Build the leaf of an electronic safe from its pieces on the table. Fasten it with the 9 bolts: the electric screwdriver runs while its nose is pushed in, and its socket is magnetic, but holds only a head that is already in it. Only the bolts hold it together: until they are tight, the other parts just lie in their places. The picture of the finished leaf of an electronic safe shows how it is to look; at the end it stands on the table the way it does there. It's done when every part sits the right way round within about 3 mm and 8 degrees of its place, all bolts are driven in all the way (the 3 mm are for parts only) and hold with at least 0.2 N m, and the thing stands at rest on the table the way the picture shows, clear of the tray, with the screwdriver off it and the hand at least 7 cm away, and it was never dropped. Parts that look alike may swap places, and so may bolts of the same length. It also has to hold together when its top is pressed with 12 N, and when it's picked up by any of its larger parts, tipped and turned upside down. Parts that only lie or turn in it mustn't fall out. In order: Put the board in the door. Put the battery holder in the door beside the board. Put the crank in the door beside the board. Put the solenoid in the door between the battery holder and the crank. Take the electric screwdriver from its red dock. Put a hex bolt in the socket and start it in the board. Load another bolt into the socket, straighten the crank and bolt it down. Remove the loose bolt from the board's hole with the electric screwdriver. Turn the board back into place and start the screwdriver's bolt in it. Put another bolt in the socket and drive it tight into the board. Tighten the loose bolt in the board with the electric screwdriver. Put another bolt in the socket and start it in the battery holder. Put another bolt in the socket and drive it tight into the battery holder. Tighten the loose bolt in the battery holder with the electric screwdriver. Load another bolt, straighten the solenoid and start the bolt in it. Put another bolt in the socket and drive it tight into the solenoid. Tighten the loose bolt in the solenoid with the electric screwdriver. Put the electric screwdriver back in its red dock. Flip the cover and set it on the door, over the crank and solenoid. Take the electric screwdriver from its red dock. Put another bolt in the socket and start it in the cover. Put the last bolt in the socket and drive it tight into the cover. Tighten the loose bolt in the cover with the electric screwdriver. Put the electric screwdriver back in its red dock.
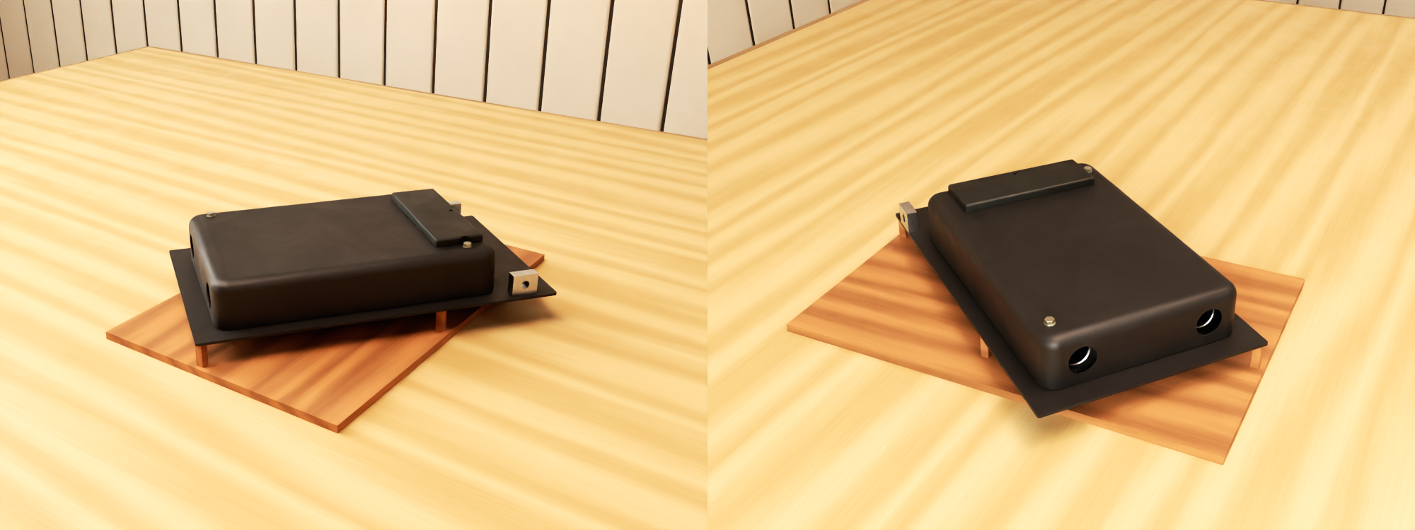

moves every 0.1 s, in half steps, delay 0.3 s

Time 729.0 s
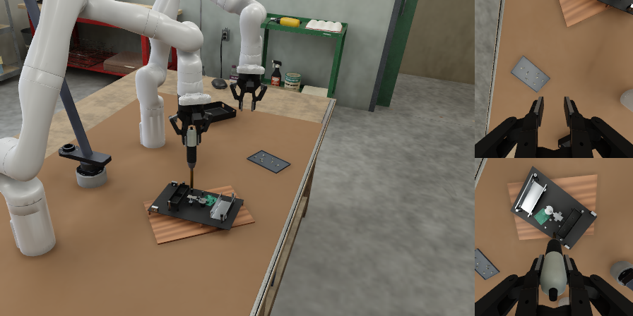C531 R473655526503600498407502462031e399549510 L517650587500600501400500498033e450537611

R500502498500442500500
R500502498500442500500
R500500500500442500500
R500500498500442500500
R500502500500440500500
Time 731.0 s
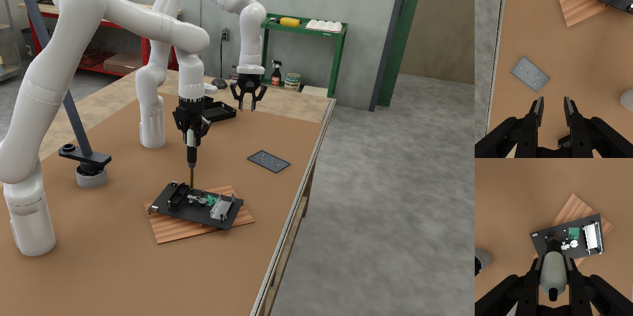C531 R474655526500600502587501452031e419546475 L517650587500600501400500498033e450537611

R500502500500440500500
R500502500500442500500
R500502500500442500500
R502502500500440500500
R502502502500440500500
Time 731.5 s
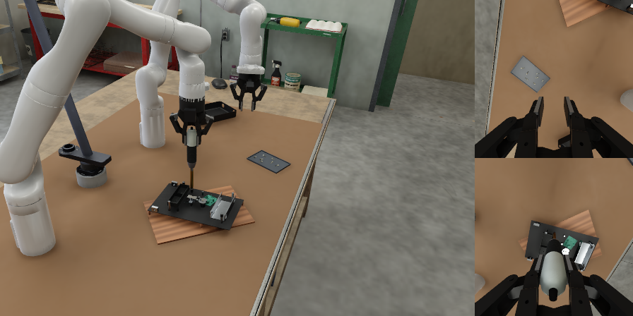C531 R474655526499600502600501504031e423547471 L517650587500600501400500498033e450537611

R500502500500438500500
R500502500500438500500
R502502500500440500500
R502502502500440502500
R500502500500438500500
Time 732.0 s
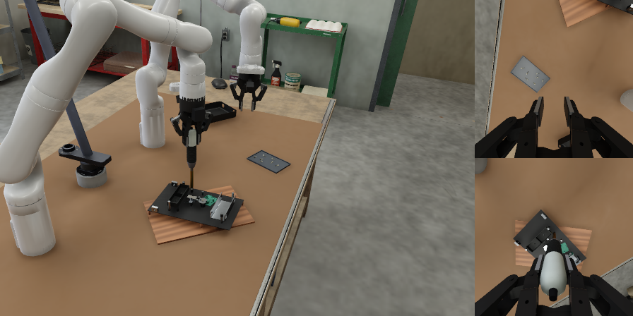C531 R473655526498600501583501556031e427549468 L517650587500600501400500498033e450537611

R500502500500442500500
R500502500500454500500
R502502500500468502500
R500502500500482500500
R500502502500494500500
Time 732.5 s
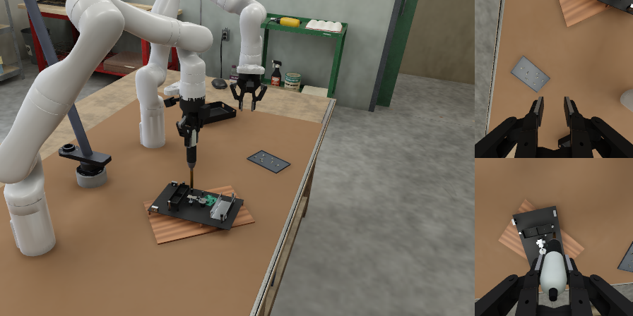C531 R473655526498600499542502591031e431552465 L517650587500600501400500498033e450537611

hold
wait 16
R500498500
R500496500
R500492502
R500488502
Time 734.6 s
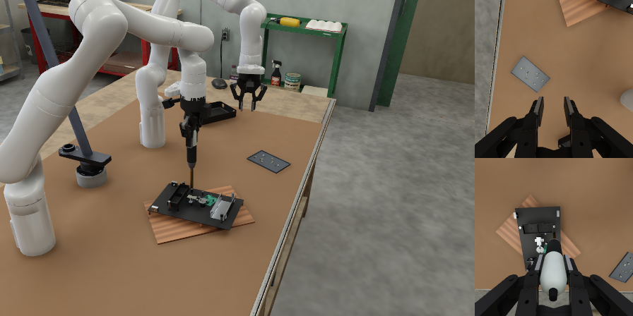C531 R474655526498600499531502595031e432553465 L517650587500600501400500498033e450537611

R500486502
R500486502
R500492500
R500490500
R500492498500510500500
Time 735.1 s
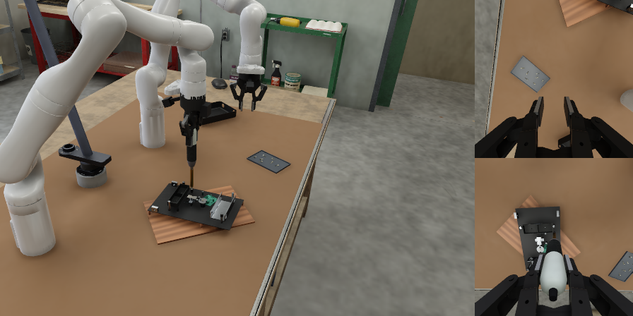C531 R473653526498600499531501595031e432552464 L517650587500600501400500498033e450537611

R500496500500524500500
R500500500500538500500
R500498502500552500500
R500496498500560500500
R500498498500562500500
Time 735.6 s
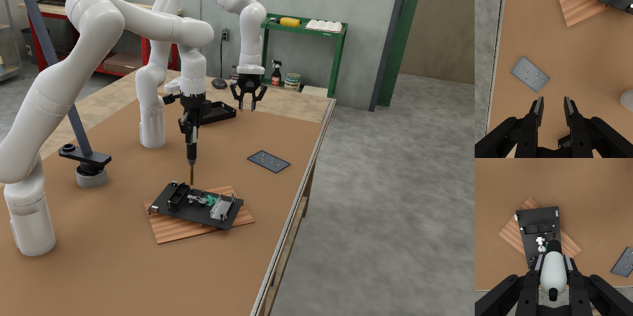C531 R474652526498600499539501592031e431552465 L517650587500600501400500498033e450537611

R500498500500560500500
R502498502500560498500
R502496500500562498500
R498498500500562500500
R500498498500562500500
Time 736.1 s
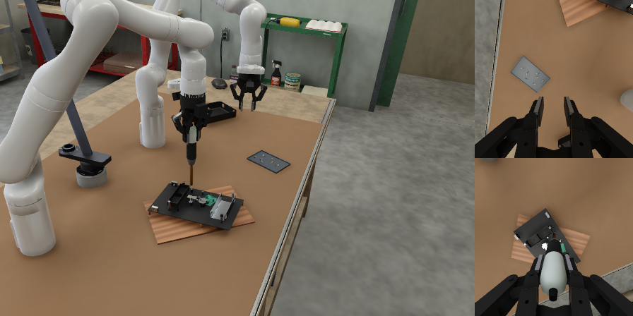C531 R473652526497600501579502561031e427550468 L517650587500600501400500498033e450537611

R500498500500560500500
R500496500500558500500
R500498500500558500500
R500498500500558498500
R500498500500558498500
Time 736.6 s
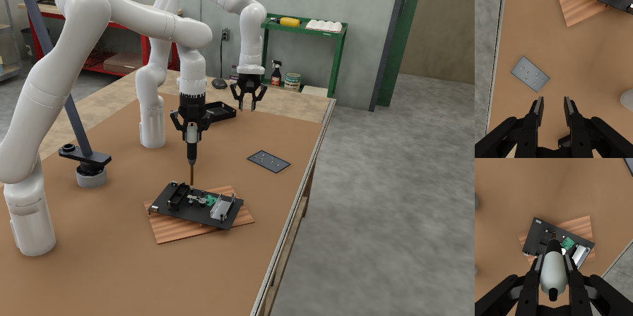C531 R474652526498600502600502508031e423547471 L517650587500600501400500498033e450537611

R500498500500558500500e474490527
R500498500500560500500e468490542
R500498500500562500500e463490548
R500496500500564498500e461492547
R500498498500566500500e465496550
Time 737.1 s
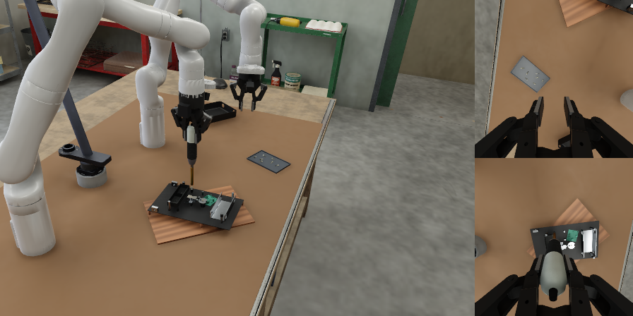C531 R474652526500600503590502456031e418545475 L517650587500600501400500498033e450537611

R498500500498564500500e467498550
R500498500498564500500e469502550
R500498500498564500500e469504552
R500498498500564500500e469506554
R500498500500562500500e470510557
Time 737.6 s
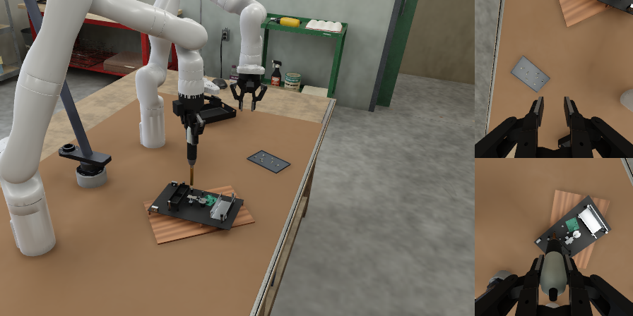C531 R474652526501600503551502414031e409544487 L517650587500600501400500497033e450537611

R500498500498560500500
R500498500498560500500e486508532
R500498498500560500500
R500500498500558500500
R500500500498558500500
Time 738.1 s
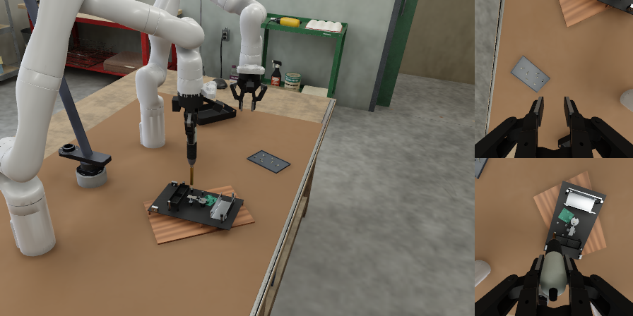C531 R474652526502600502495502400031e402546500 L517650587500600501400500497033e450537611

R500498500498558500500
R500498500500558500500
R500498500500558500500e493510523
R498498502500558500500
R500498500500558500500
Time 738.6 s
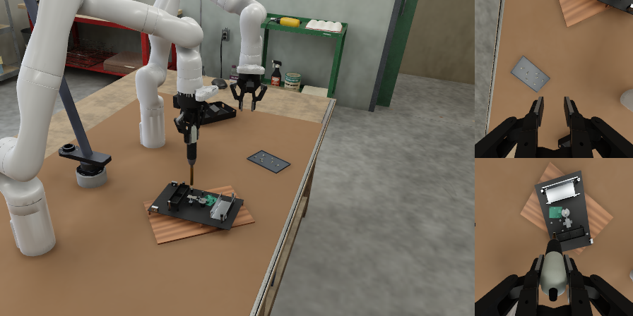C531 R474652526503600500444501417031e400547506 L517650587500600501400500498033e450537611

R500500498500560500500
R500500500500562500500
R500498502500562500500
R502498500500560500500e498516530
R500498500500560502500
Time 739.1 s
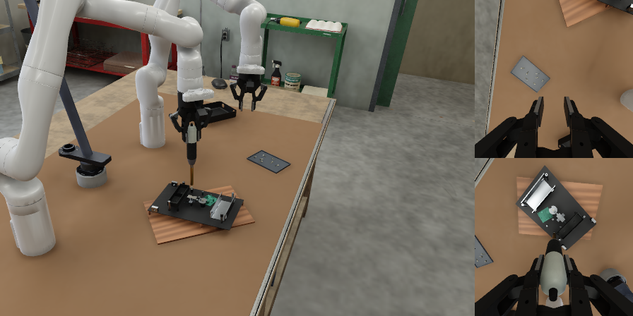C531 R474652525503600499409502458031e398549511 L517650587500600501400500498033e450537611

R500500502500562502500
R500500500500562500500
R500498500500562500500
R500498500500562500500
R500498500500560500500
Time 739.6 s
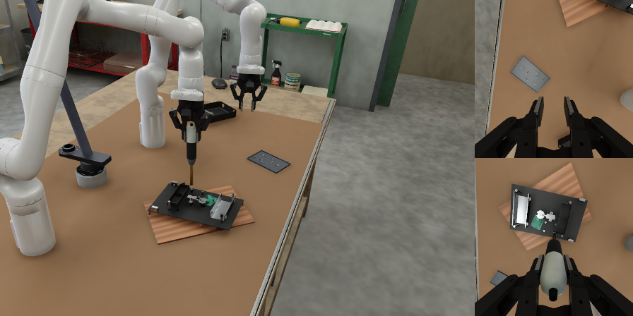C531 R473652526501600498401501513031e397553518 L517650587500600501400500498033e450537611

R500500500500556500500
R500500500500548500500
R500500500500534500500
R500502500500516502500
R500504500
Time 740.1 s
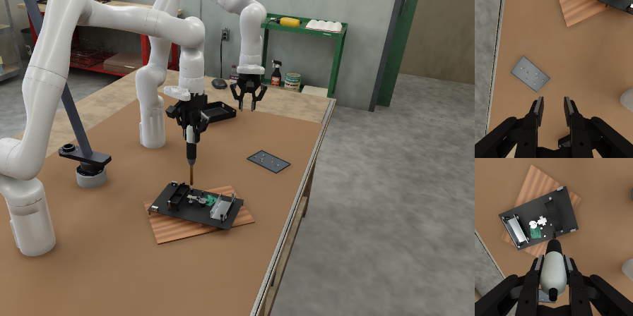C531 R473652526500600497422502563031e397557523 L517650587500600501400500498033e450537611

R500502500500500500500
R500502500
hold
R500498500
hold
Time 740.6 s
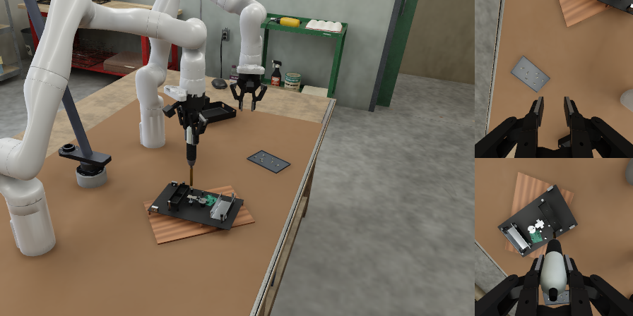C531 R473653526499600497433501574031e397559525 L517650587500600501400500498033e450537611

hold
hold
R500498500500502500500
hold
hold
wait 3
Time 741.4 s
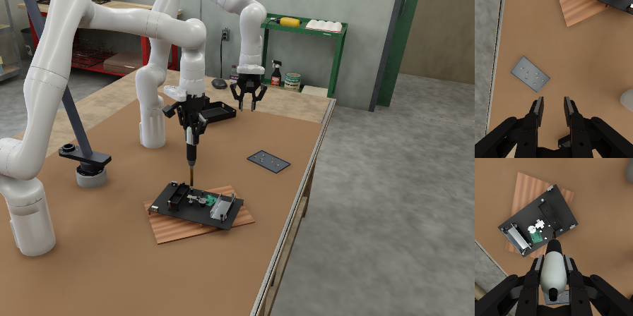C531 R473653526499600497434502575031e397559525 L517650587500600501400500498033e450537611

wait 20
R500500500
R500504500
R500506500
R500506500
hold
R500502500e499504506
R500502500
R500504500
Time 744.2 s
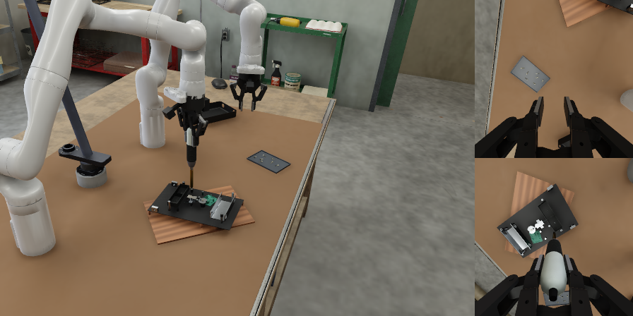C531 R473654526499600497434502575031e397559526 L517650587500600501400500498033e450537611

R500498500
hold
hold
hold
hold
hold
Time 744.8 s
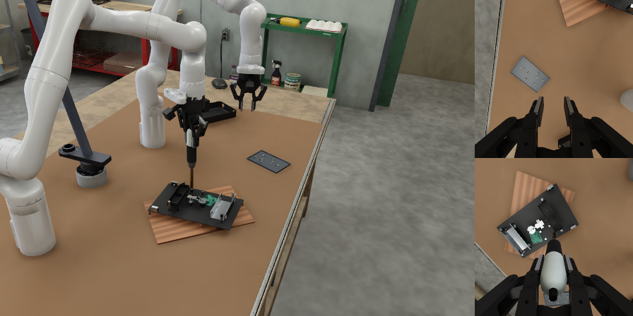C531 R474655526499600497434502575031e397560527 L517650587500600501400500498033e450537611

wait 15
R500500500500492500500
R500500500500478500500
R500502500500462500500
R500502500500448500500
R498502500500442500500e502476466
R498502500502440500500
R498502498502438500500
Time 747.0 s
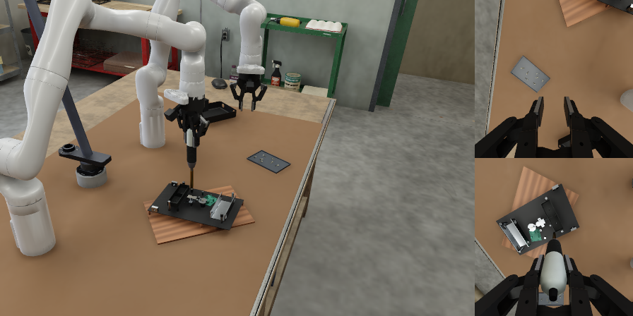C531 R474655526500600497423502564031e397558525 L517650587500600501400500498033e450537611

R500502498502438500500
R498502500500438500500
R500502500500438500500
R500500500500438500500
R500502498500440500500e503490480
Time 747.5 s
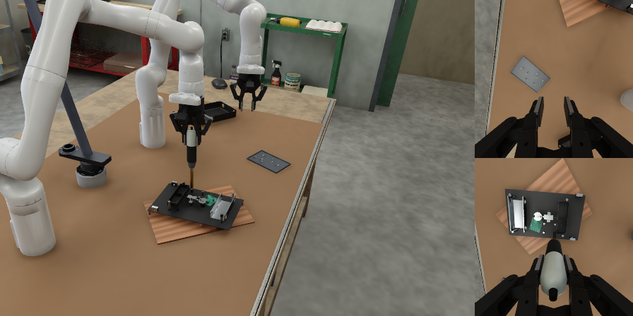C531 R473655526501600498401502514031e398553517 L517650587500600501400500498033e450537611

R498502498500440500500
R498502498500440500500
R500502500500440500500
R500500500500442502500
R500500500500442500500
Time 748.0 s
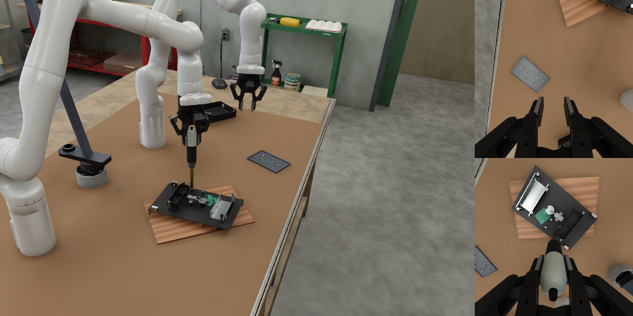C531 R473655526503600499409502459031e399550511 L517650587500600501400500498033e450537611

R500502498500440500500e515488462
R500502498500438502500e525486447
R500502498502436502500e530486439
R500502498500436500500e530488439
R500502498500436500500e532492442
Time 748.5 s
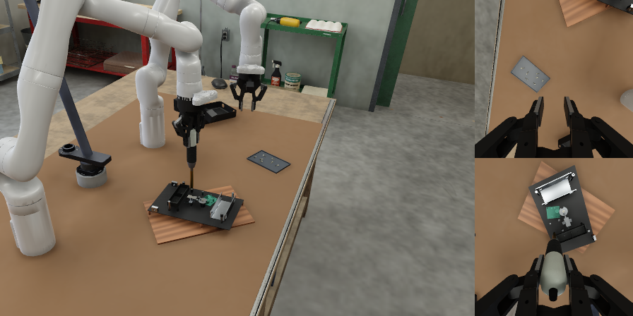C531 R473655526503600500444502417031e401547504 L517650587500600501400500498033e450537611

R500502498500436502500e533496446
R500502498500436502500e533500448
R500502498500436500500e535502448
R500502498500438502500e537504450
R502502498500440502500e536508454
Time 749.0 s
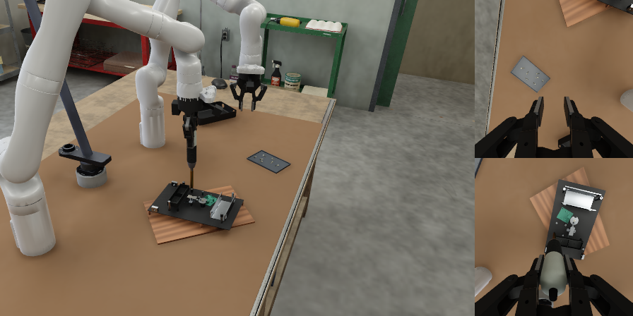C531 R474655526502600501500501400031e409544489 L517650587500600501400500498033e450537611

R502502498500440502500
R500502498500442502500
R500502498500442500500
R500502498500442500500
R500502500500442502500
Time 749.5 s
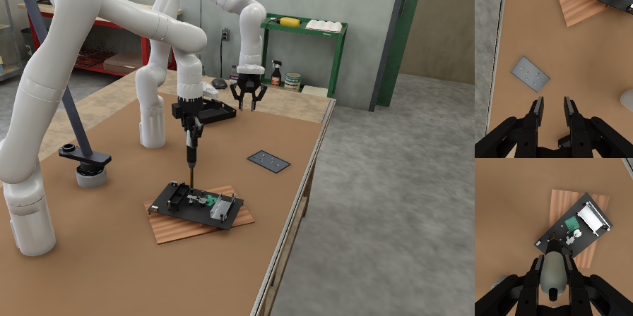C531 R474655526501600502554501416031e417545477 L517650587500600501400500498033e450537611

R502502498500442502500
R500502500500442500500
R500502500500442500500
R500502500500442500500
R502502500500440500500
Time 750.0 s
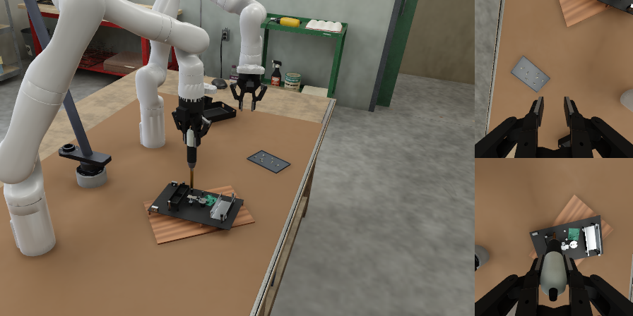C531 R474655526500600503590502456031e420546473 L517650587500600501400500498033e450537611

R502502500500440500500
R502502500500440500500
R500502500500440500500
R500502500500438500500
R502502500500438500500
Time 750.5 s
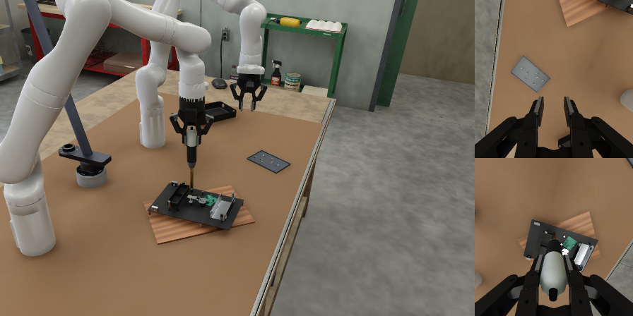C531 R474655526499600502600501509031e424548470 L517650587500600501400500498033e450537611

R502502502500438500500
R502502500500440500500
R500502500500440500500
R500502500500438500500
R500502500500442500500
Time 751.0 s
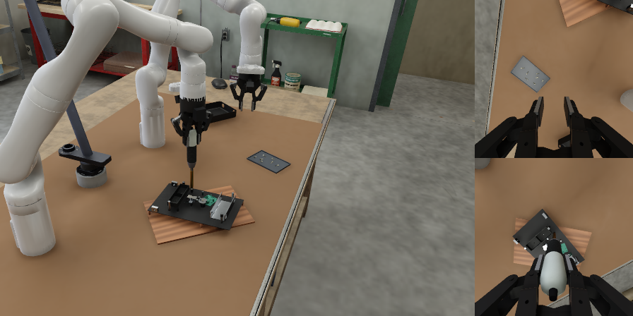C531 R474655526498600501579501561031e428550467 L517650587500600501400500498033e450537611

R502502500500454500500
R502502502500468500500
R500502502500482500500
hold
hold
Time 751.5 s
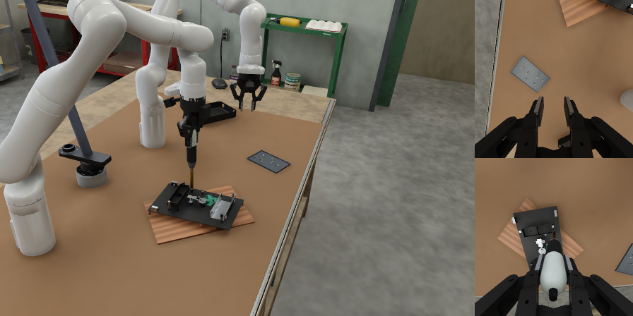C531 R474655526498600500539501592031e432553464 L517650587500600501400500498033e450537611

hold
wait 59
R500498500
R500496500
R500492502
R500488502
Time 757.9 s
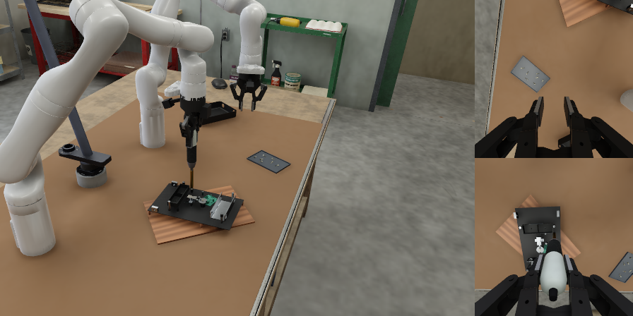C531 R474655526498600499531501595031e433553464 L517650587500600501400500498033e450537611

R500488502
R500490500
R500490500
R502490500500504500500
R502494500500516500500
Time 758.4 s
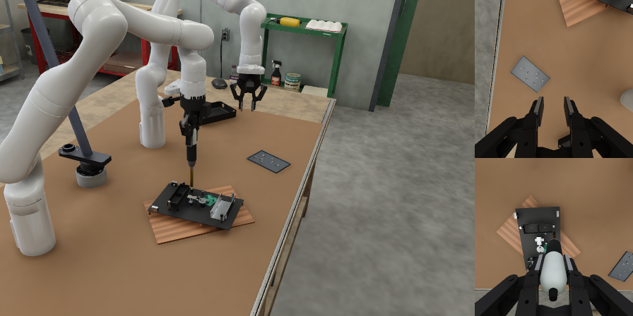C531 R473653526498600500531501595031e432553464 L517650587500600501400500498033e450537611

R500496500500528500500
R500498500500544500500
R500498500500556500500
R500500500500562500500
R500496500500562500500
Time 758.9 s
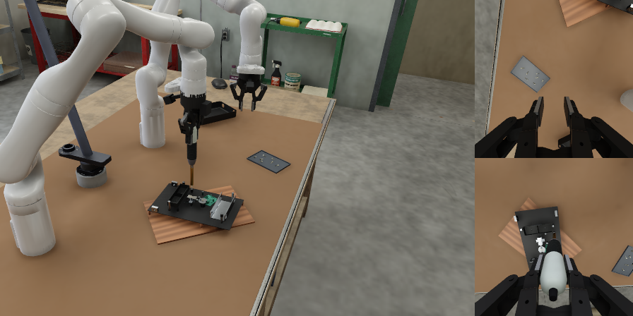C531 R474652526497600500541501591031e431552464 L517650587500600501400500498033e450537611

R500498498500560500500
R500498500500560500500
R500498500500562498500
R500498500500562498500
R500498500500560500500
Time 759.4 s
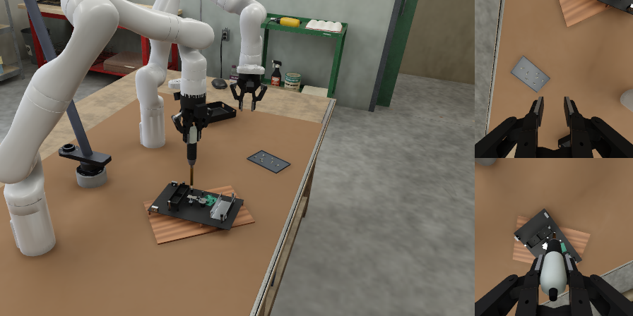C531 R474652526497600501582502557031e427550467 L517650587500600501400500498033e450537611

R500498498500558500500
R500496500500558500500
R498498500500558500500
R500500500500560500500
R500498500500560500500
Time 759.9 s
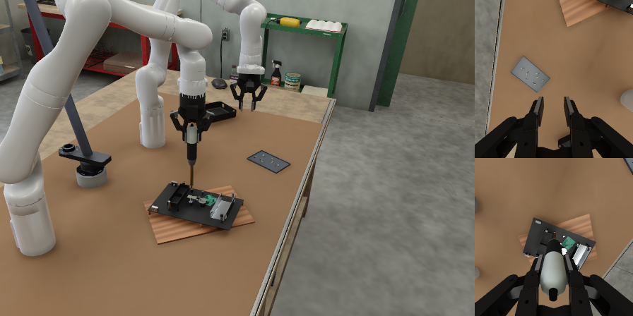C531 R474652526498600502600501505031e423547470 L517650587500600501400500498033e450537611

R500496500500558500500
R500498500500558500500
R500498498498558498500e474492531
R498498500498560500500e464490546
R498496500500562500500e461490549
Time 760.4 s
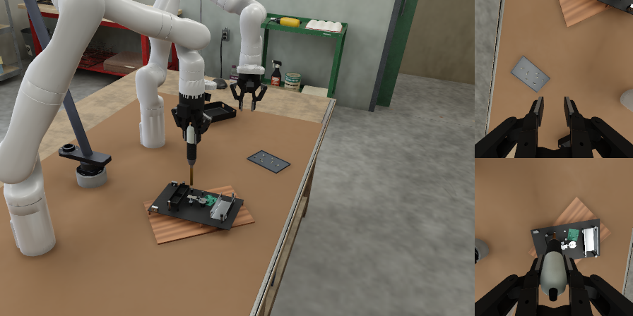C531 R474652526499600503588502452031e419546473 L517650587500600501400500498033e450537611

R500498498500564500500e463494550
R500498500500566498500e465498550
R500496502498564498500e467500552
R500498500498564500500e469504552
R500500500500564500500e473508555
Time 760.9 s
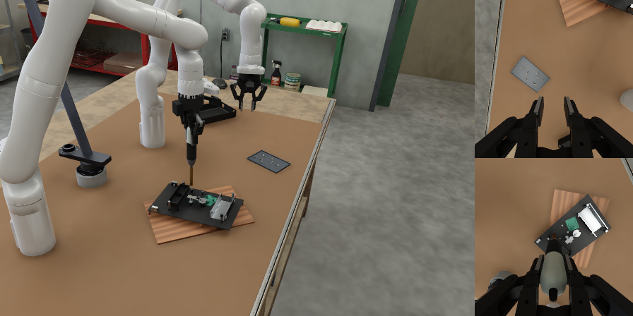C531 R474652525501600503549502413031e411544484 L517650587500600501400500497033e450537611

R500500498500564500500e472510557
R500498500498562500500e472512557
R500500498498560500500
R500498500498558500500e488510531
R500498498500560500500
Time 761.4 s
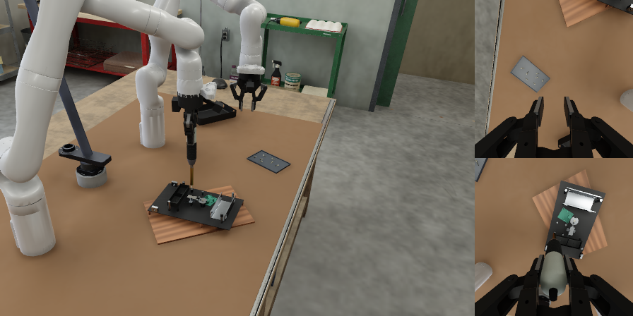C531 R474652526502600502492502400031e403545497 L517650587500600501400500498033e450537611

R500498502500558500500
R500498500500558500500
R500498502500558500500
R500500500500560500500
R500500500500558500500e496514528
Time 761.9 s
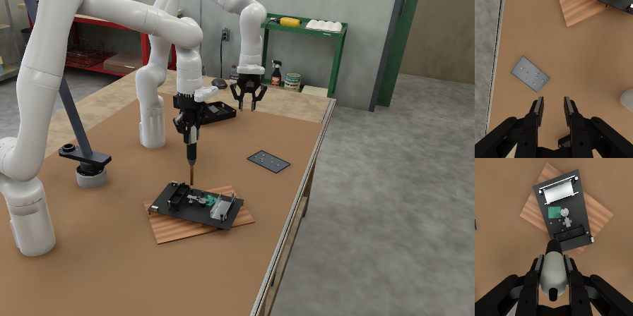C531 R473652525503600500441502419031e399547505 L517650587500600501400500498033e450537611

R500498500500558502500
R500498500500558502500
R500498500498560500500
R500500500498562500500
R500498502500562500500
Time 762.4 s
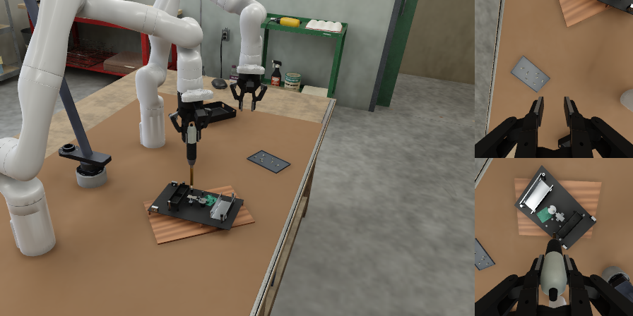C531 R473652526502600499408502461031e398550511 L517650587500600501400500498033e450537611

R500498500500560500500
R500498500500560500500
R502498500500562500500
R500500500500562500500e498520528
R500500500500562500500
